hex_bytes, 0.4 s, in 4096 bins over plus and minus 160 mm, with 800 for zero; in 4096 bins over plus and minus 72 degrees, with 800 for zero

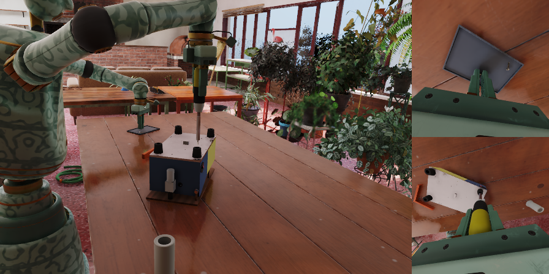R -13 128 866, 1 100 1, 40 0 -92, 33. L -326 439 1590, 0 100 0, -31 0 -95, 6. Base. Camera 459, 1 29 96, 100 -4 0

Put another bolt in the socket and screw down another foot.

800800800800800800CC1810801826800800800FFF800800800
